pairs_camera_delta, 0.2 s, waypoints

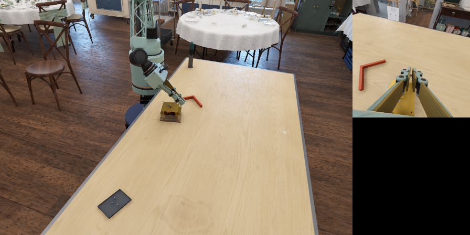R 26 -96 1355, 67 65 36, -15 59 -79, 6. Base. Camera 867, 2 -80 -59

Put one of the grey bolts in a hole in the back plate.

position x=-12 y=+2 z=-3 rotation rx=-0.7 ry=+2.3 rz=-3.2 grip=-5 | base forward=+0 left=-1 turn_left=+0.0
